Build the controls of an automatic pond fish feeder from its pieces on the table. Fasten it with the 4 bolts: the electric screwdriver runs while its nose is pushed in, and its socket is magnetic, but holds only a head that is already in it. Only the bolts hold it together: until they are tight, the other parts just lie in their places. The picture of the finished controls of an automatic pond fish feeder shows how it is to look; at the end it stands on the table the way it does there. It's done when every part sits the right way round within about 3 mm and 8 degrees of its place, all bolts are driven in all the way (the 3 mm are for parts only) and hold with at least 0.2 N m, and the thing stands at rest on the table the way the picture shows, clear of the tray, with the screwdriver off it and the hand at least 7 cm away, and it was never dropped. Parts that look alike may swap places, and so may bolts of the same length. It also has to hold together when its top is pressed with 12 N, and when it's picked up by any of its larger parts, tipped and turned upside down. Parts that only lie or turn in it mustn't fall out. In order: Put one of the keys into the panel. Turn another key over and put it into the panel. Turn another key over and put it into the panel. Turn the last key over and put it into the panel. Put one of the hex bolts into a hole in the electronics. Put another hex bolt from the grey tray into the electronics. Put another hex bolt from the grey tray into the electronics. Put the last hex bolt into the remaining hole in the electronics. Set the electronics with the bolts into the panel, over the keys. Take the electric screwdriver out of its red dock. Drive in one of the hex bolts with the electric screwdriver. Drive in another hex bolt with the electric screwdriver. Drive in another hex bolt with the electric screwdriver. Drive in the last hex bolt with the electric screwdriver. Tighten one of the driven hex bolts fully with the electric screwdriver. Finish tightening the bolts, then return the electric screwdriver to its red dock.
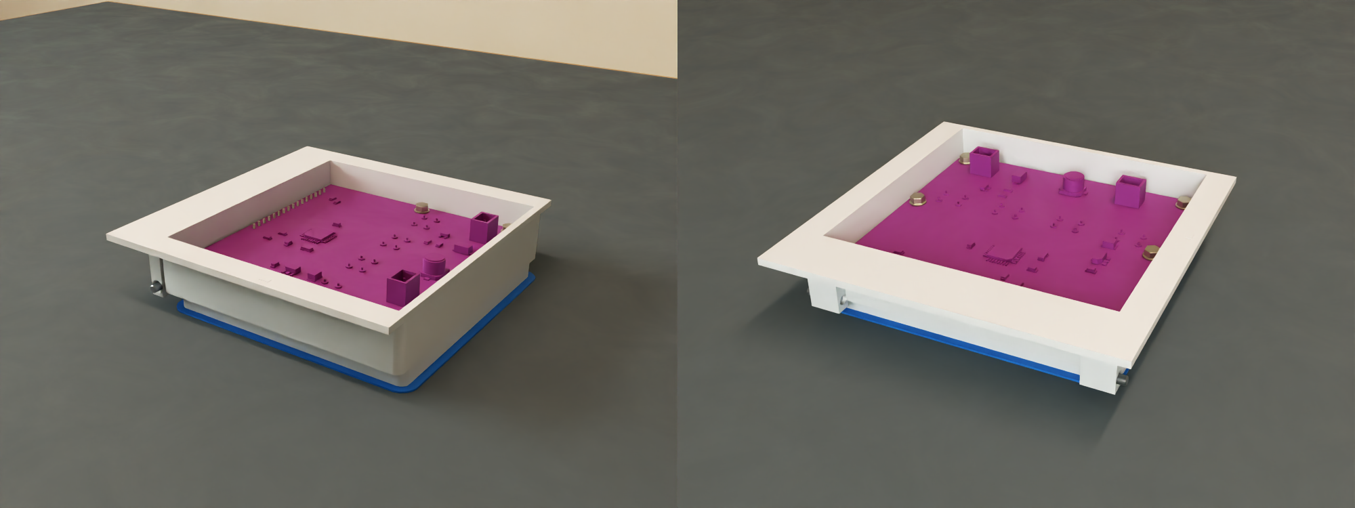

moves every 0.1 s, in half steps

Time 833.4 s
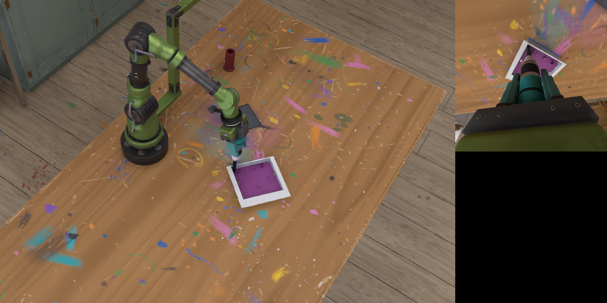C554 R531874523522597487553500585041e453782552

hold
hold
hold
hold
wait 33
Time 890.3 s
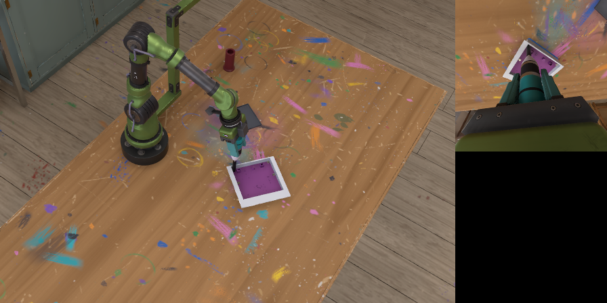C554 R531874524524596489546499589041e453781552

R498496502500504502500
R498498502502508502500
R498498500502510502500
R498498502502510502500
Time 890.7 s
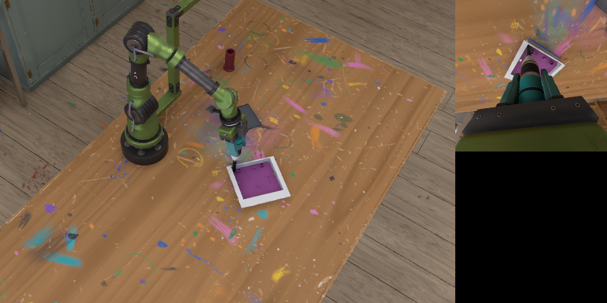C554 R531874524523596487551499586041e452781552

R498498502502510502500
R498500502502504502500
R500500500502496500500
R500500500502494500500
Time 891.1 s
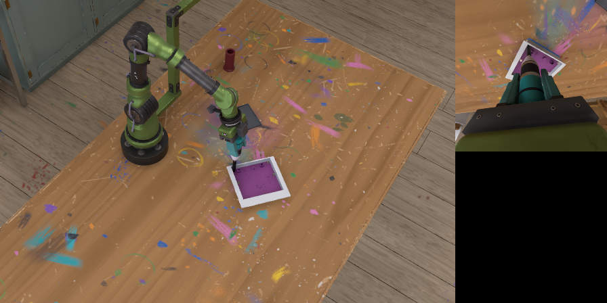C554 R531874524523596487552499586041e453781552

hold
R500498500
hold
hold
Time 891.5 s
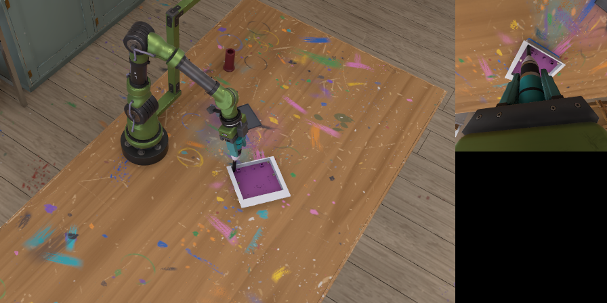C554 R531874524523597487551499586041e453781552

hold
hold
hold
hold
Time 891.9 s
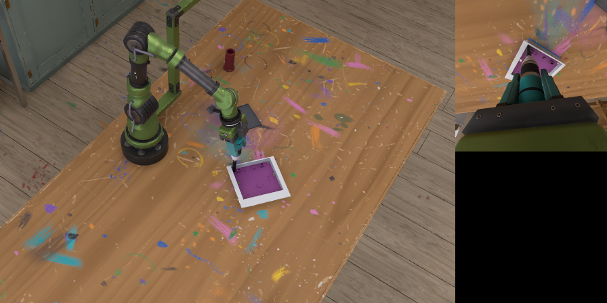C554 R531874524523597487551499586041e453781552

hold
hold
hold
hold
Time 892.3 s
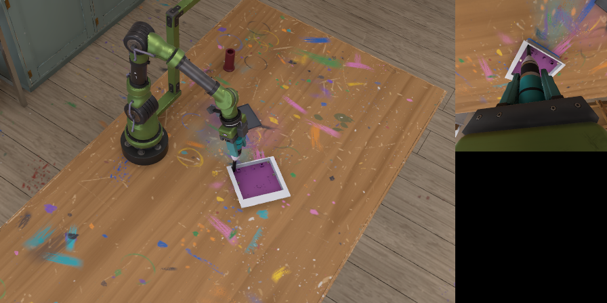C554 R531874524523597487551499586041e453781552

hold
hold
hold
R500500498502506502500
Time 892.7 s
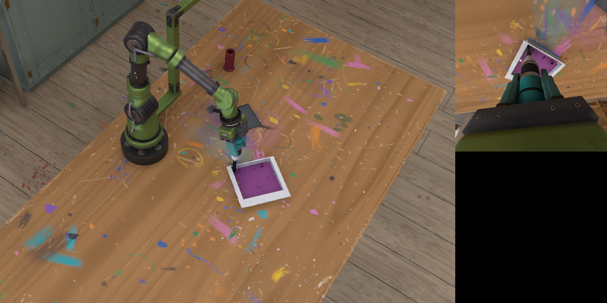C554 R531874524523597487552499586041e453781552

R500500498502514502500
R498500498500526500500
R496500499500538500500
R496500497500546500500
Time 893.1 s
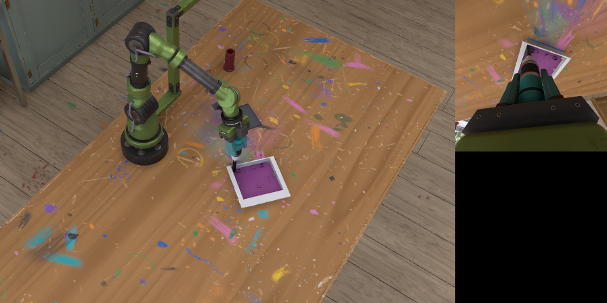C554 R531874523519597483570499572041e454782552

R498500500500550500500
R498500500500552500500
R496500499500552500500
R496500499502552500500
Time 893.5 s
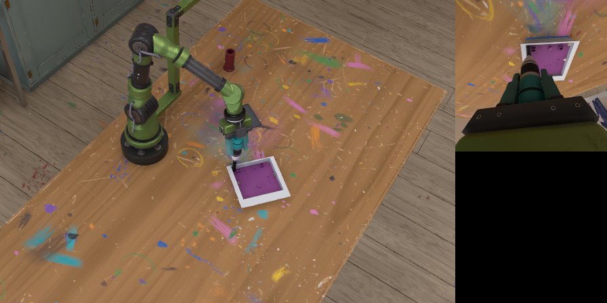C554 R530874523511597476592499540041e456782551

R496500499502552500500
R496500501500550500500
R496500501500550500500
R498500500502550500500
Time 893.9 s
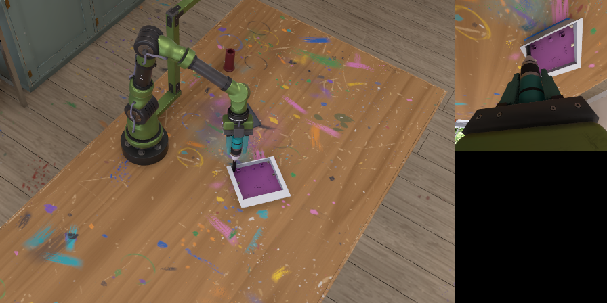C554 R529874523502597474600499502041e460782549

R498500500502546500500
R498500502500536500500
R500500502500524500500
R500500500500512500500
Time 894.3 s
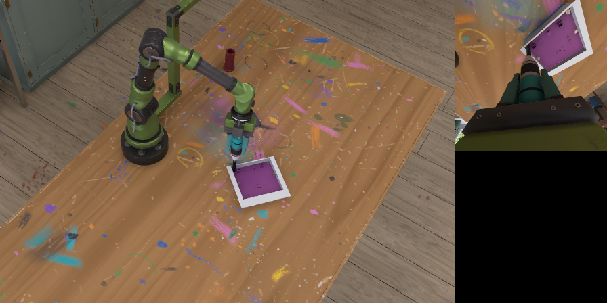C554 R529874523495596474598499479041e463783548

hold
hold
hold
hold
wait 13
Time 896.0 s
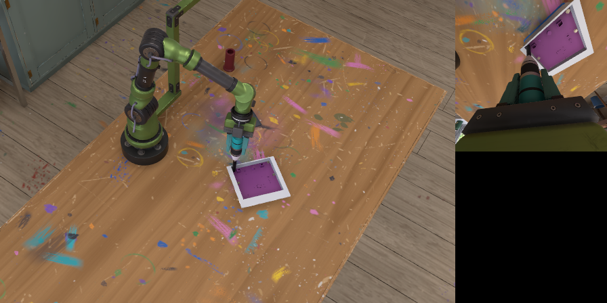C554 R529874523495596474598499478041e463783547

R500492500
R500482502
R502474500
R504470499
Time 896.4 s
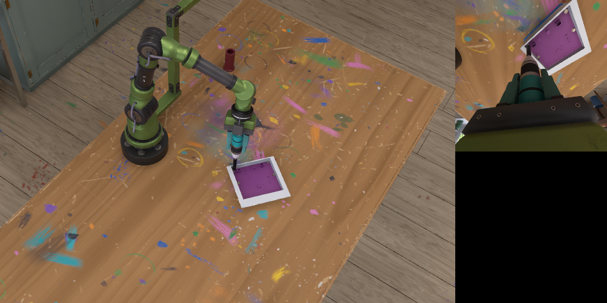C554 R529871523495597474598499478041e462783548

R505474495500486500500
R506478491500470498500
R507486485500456498500
R510492481500450500500
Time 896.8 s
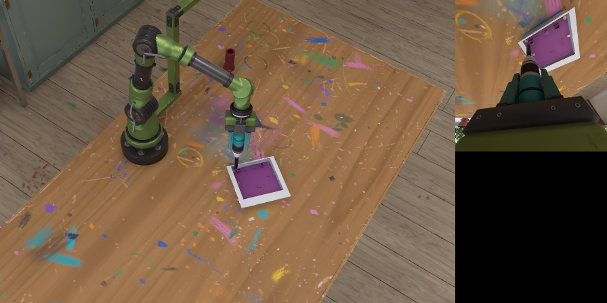C554 R530867520502597474600499503041e459782549

R510496481500446500500
R509496483500446500500
R510496481500446500500
R512496480500446500500
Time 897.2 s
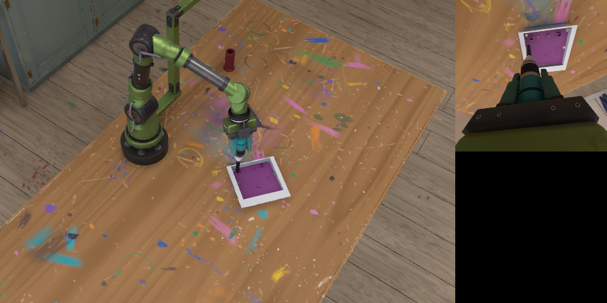C554 R533867516512597477591499542041e457782550

R510498480500446500500
R510498481498446500500
R510500481498448500500
R509502483500450500500
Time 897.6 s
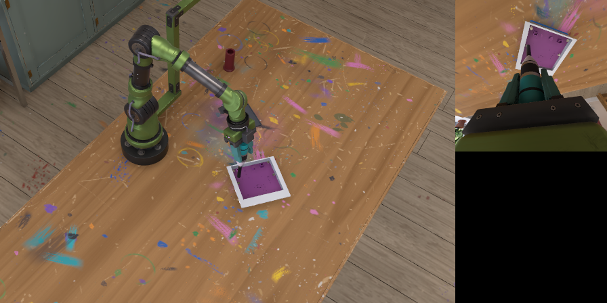C554 R535867512520597483567499574041e457782549

R507506487500460500500
R504510489498472500500
R501510494500484500500
R500504500
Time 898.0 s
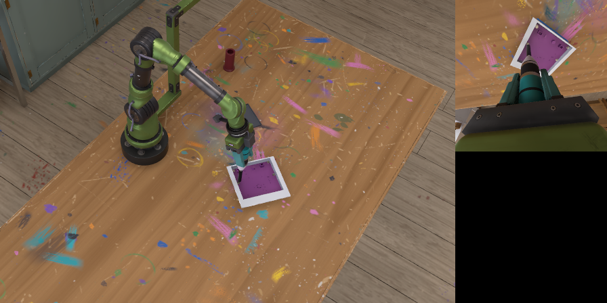C554 R536869510522597487552499585041e458782547

R500500502
hold
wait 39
R500502500
R498508498
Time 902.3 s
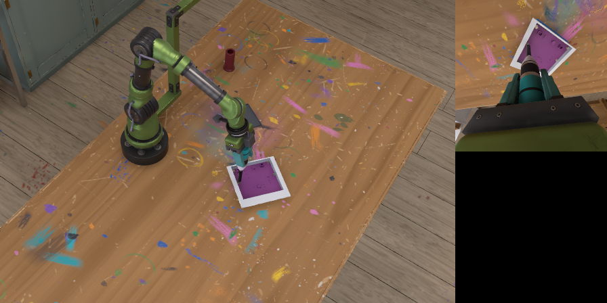C554 R536870510522597487553499585041e458782547

R498512498
R498510498
R498508500
R500504500
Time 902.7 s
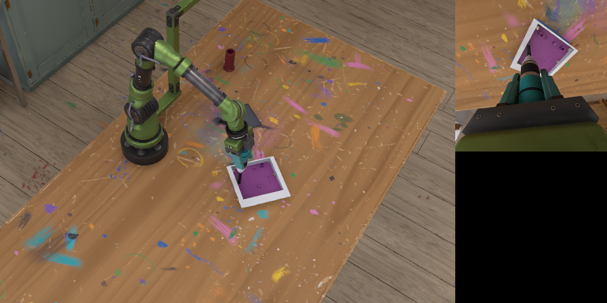C554 R535872510522597487553499585041e459782547

R500502500
R500504500
R498504500
R498504498
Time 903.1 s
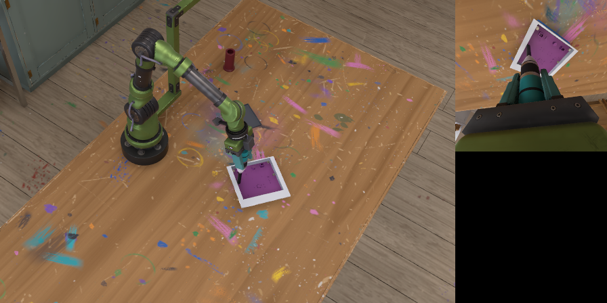C554 R535872510522597488553499585041e459782547

R498506498
hold
R498506500
R500504500
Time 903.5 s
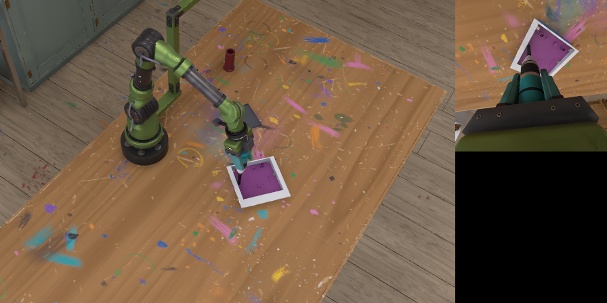C554 R535873510523597488553499585041e459782546

R500506500
hold
hold
R500506502
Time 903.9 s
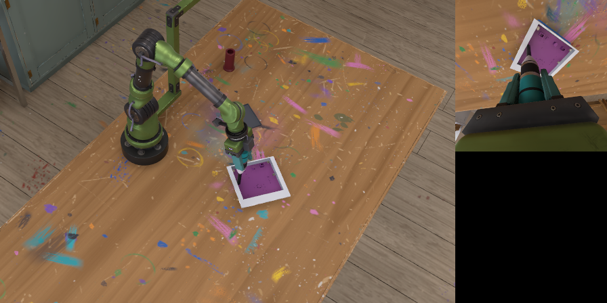C554 R535873510522597488553499585041e460782546

hold
R500508502
hold
hold
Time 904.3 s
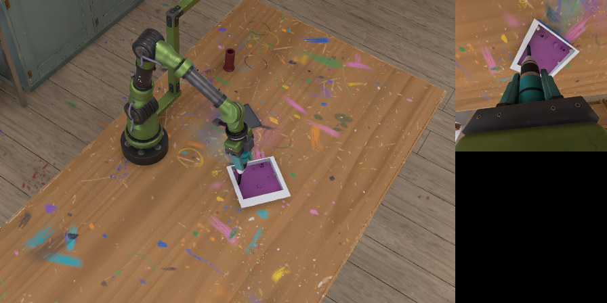C554 R535874510522597487553499585041e460782546

hold
hold
hold
hold
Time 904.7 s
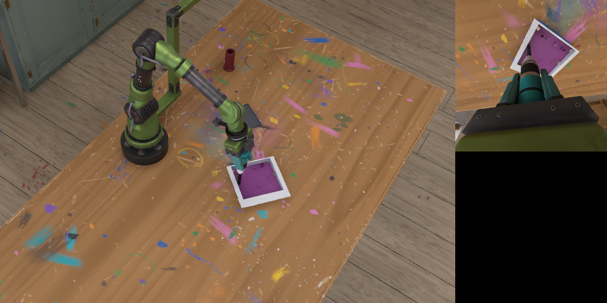C554 R535874510522597487553499585041e460782546

hold
hold
hold
hold
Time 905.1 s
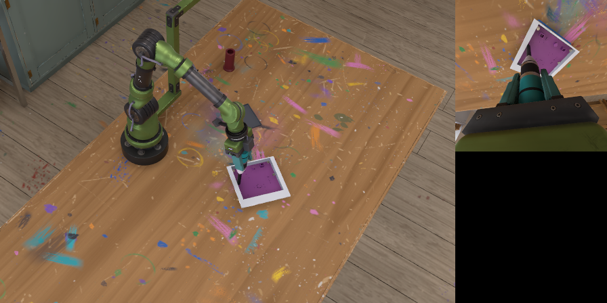C554 R535874510522597487553499585041e460782546

hold
hold
hold
hold
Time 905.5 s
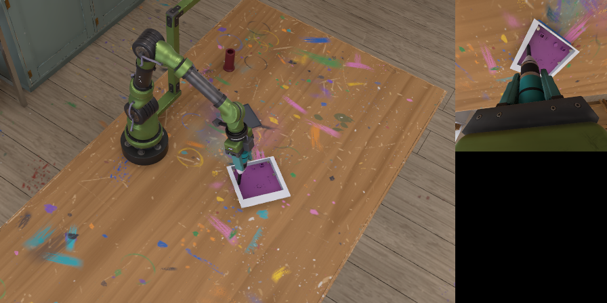C554 R535874510522597487553499585041e460782546

hold
hold
hold
hold
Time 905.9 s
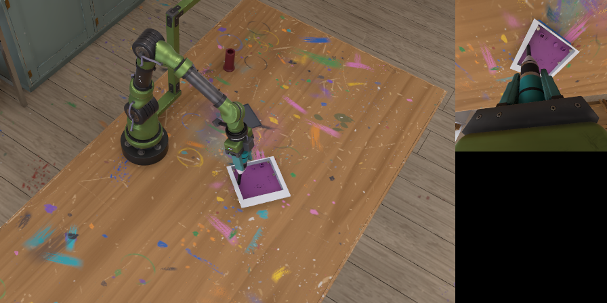C554 R535874510522597487553499585041e460782546

hold
hold
hold
hold
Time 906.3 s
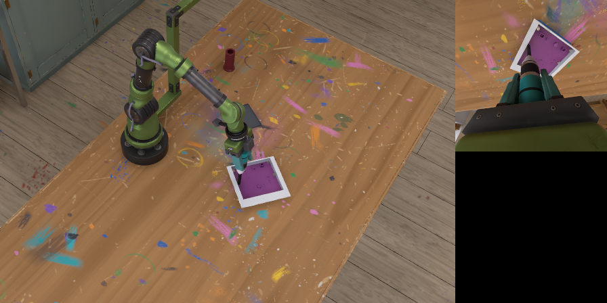C554 R535874510522597487553499585041e460782546

hold
hold
hold
hold
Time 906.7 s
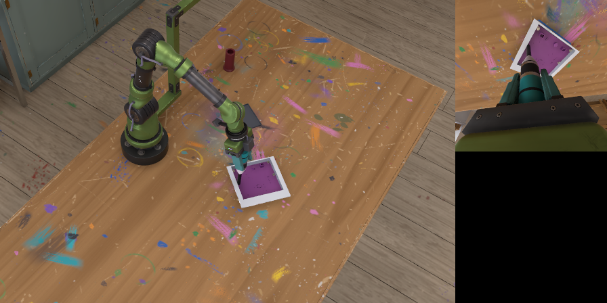C554 R535874510522597487553499585041e460782546

hold
hold
hold
hold
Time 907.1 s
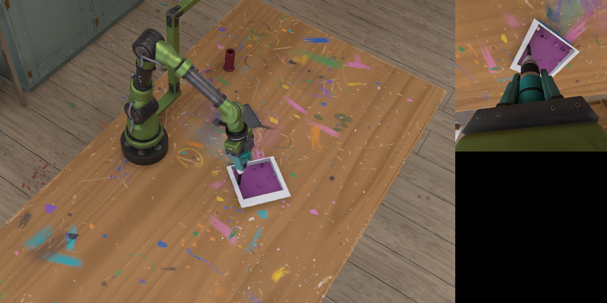C554 R535874510522597487553499585041e460782546

hold
hold
hold
hold
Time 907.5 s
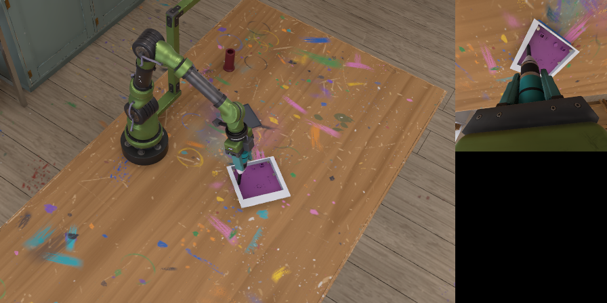C554 R535874510522597487553499585041e460782546

hold
hold
hold
hold
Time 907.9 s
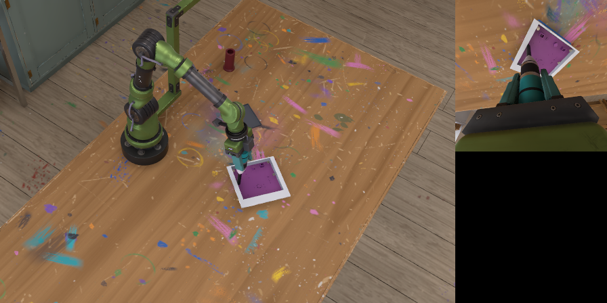C554 R535874510522597487553499585041e460782546

hold
hold
hold
hold
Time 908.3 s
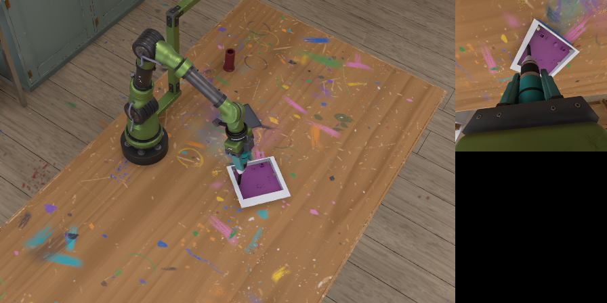C554 R535874510522597487553499585041e460782546

hold
hold
hold
hold
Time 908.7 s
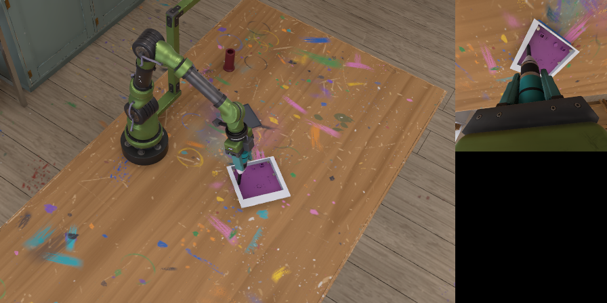C554 R535874510522597487553499585041e460782546

hold
hold
hold
hold
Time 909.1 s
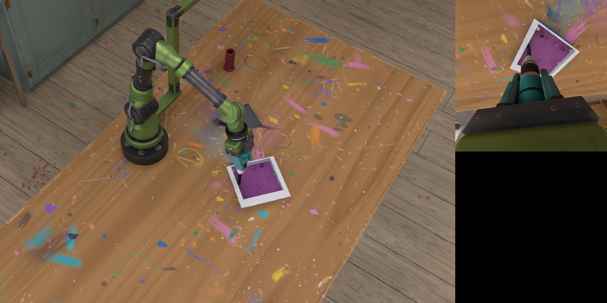C554 R535874510522597487553499585041e460782546

hold
hold
hold
hold
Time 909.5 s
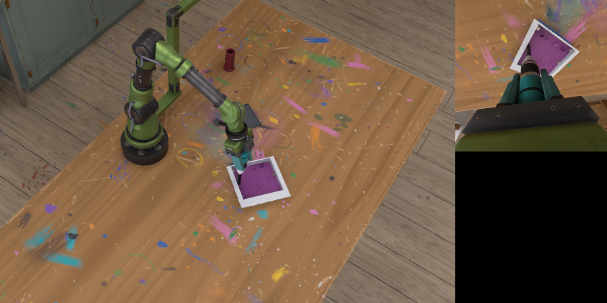C554 R535874510522597487553499585041e460782546

hold
hold
hold
hold
hold
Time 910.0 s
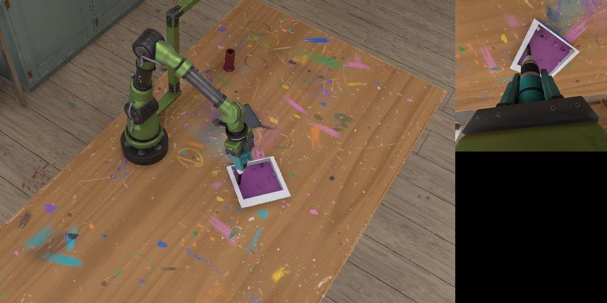C554 R535874510522597487553499585041e460782546

hold
hold
hold
hold
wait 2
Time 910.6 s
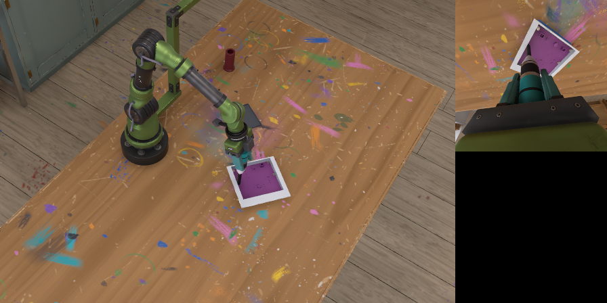C554 R535874510522597487553499585041e460782546

hold
hold
hold
hold
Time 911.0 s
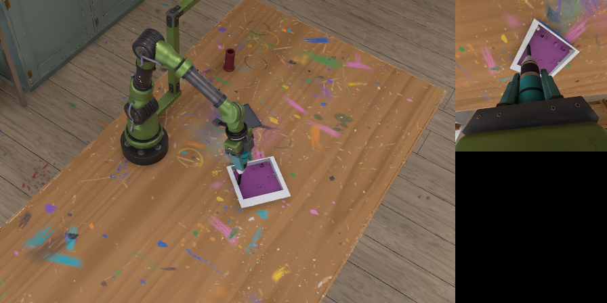C554 R535874510522597487553499585041e460782546

hold
hold
hold
hold
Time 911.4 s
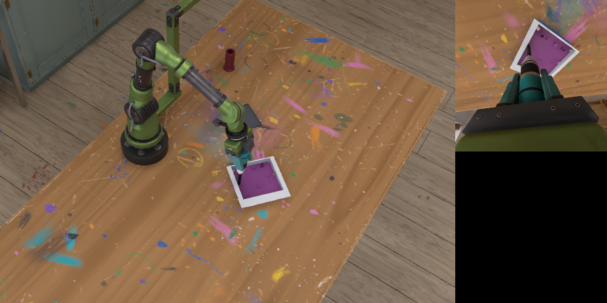C554 R535874510522597487553499585041e460782546

hold
hold
hold
hold
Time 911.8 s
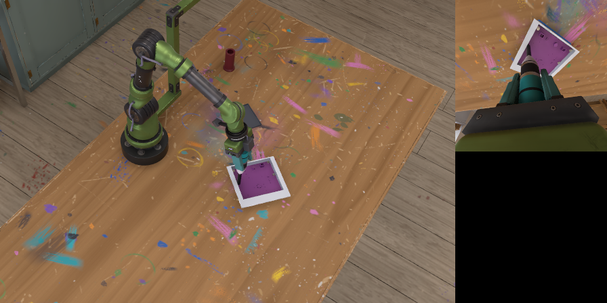C554 R535874510522597487553499585041e460782546

hold
hold
hold
hold
hold
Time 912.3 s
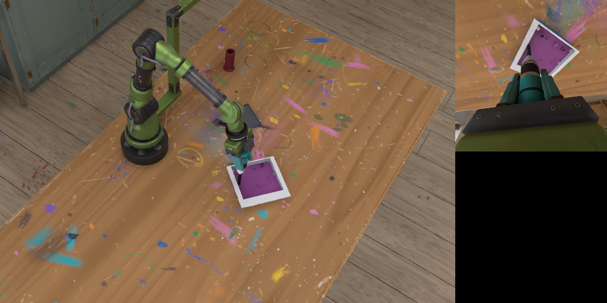C554 R535874510522597487553499585041e460782546

hold
hold
hold
hold
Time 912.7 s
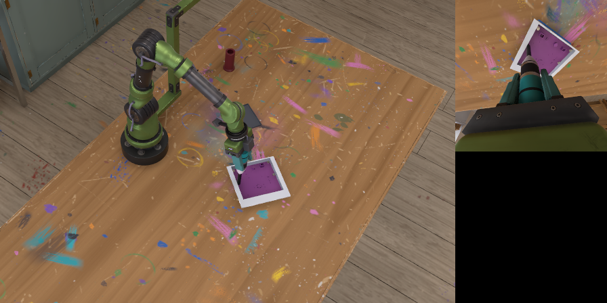C554 R535874510522597487553499585041e460782546

hold
hold
hold
hold
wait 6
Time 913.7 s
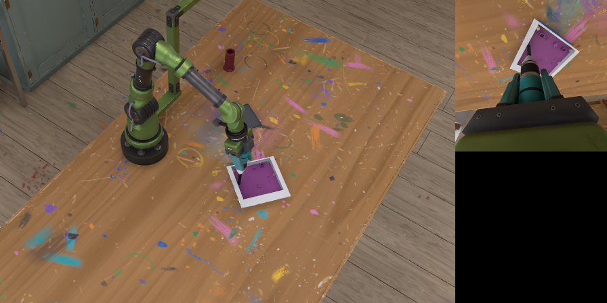C554 R535874510522597487553499585041e460782546

R500508500
R500510500
R498508500
hold
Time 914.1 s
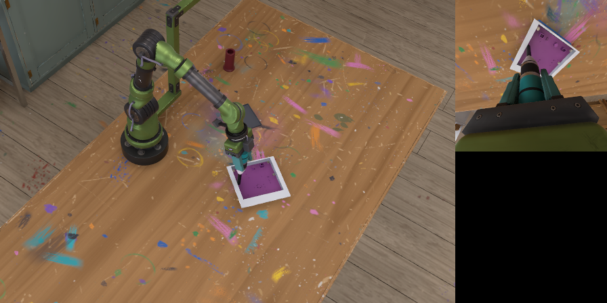C554 R535874510522597487553499585041e460782546

R498502500
R498500500
R498500500
R498500500
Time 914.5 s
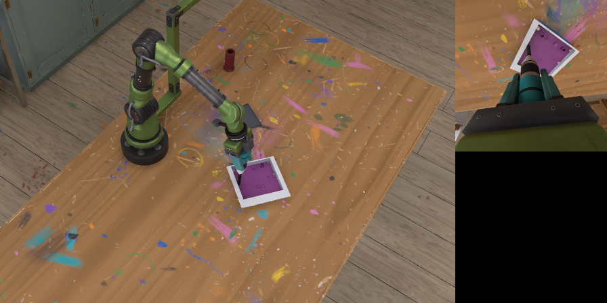C554 R535874510523597487553499585041e460782546

hold
hold
R500502500500500502500
hold
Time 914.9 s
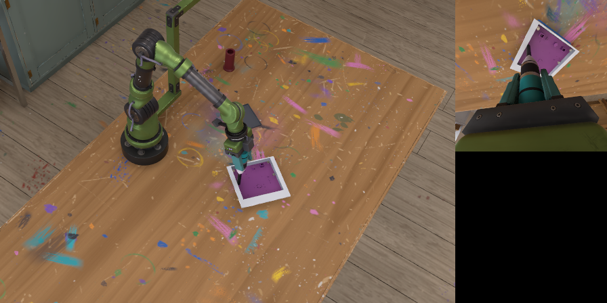C554 R535874510523597488553499585041e460782546

hold
hold
hold
hold
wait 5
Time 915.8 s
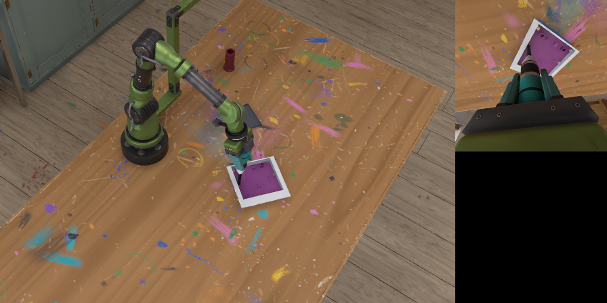C554 R535874510523597487553499585041e460782546

hold
hold
hold
hold
